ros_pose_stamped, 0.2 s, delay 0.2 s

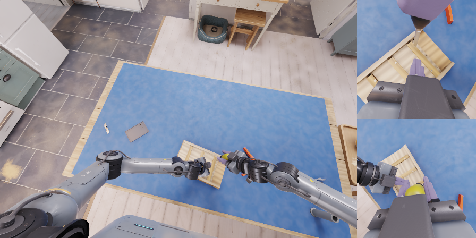R 336 -200 199, 27 44 -85, 84 -54 -1, 36. L 289 -157 79, 27 -51 -82, -89 -47 0, 0. Base. Camera 215 12 932, 35 8 -93, 21 -98 0
right_pose: {position: {x: 0.3362, y: -0.1996, z: 0.1988}, orientation: {x: -0.845, y: -0.462, z: -0.233, w: 0.136}}
right_gripper: {position: 0.0365}
left_pose: {position: {x: 0.2886, y: -0.1574, z: 0.0791}, orientation: {x: 0.816, y: -0.493, z: 0.259, w: 0.157}}
left_gripper: {position: 0.0000}
base: {forward: 0.0000, left: 0.0000, turn_left: 0.000}

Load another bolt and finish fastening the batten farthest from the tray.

right_pose: {position: {x: 0.3367, y: -0.2013, z: 0.1955}, orientation: {x: -0.844, y: -0.462, z: -0.235, w: 0.135}}
right_gripper: {position: 0.0002}
left_pose: {position: {x: 0.2888, y: -0.1574, z: 0.0792}, orientation: {x: 0.816, y: -0.493, z: 0.259, w: 0.157}}
base: {forward: 0.0000, left: -0.0002, turn_left: 0.000}
